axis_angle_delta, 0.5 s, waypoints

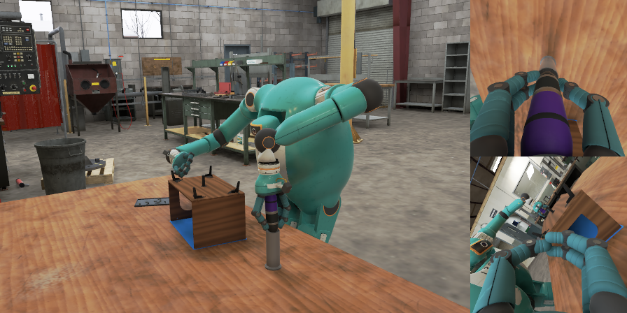R 399 -192 940, 17 99 0, 60 -10 -79, 0, tips 0 -4 128, 12 4 130, -12 4 130. L 431 421 891, -1 5 -100, 100 0 -1, 24, tips 0 20 144, 12 -21 146, -12 -20 146. Base. Camera 1099 1338 1319, -51 -84 -20, -85 52 -3

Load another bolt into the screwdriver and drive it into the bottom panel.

right position: 0.0 0.0 0.0; thumb: 0.0 0.3 -0.2; index: 0.0 -0.3 -0.2; middle: 0.0 -0.2 -0.1
left position: 0.0 0.0 1.3; rotation: -1.00 0.04 -0.02 1.2; gripper: 0.7; thumb: 0.0 -3.0 -1.5; index: 0.0 2.6 -1.0; middle: 0.0 2.4 -0.9
base: 0.0 0.0 0.0
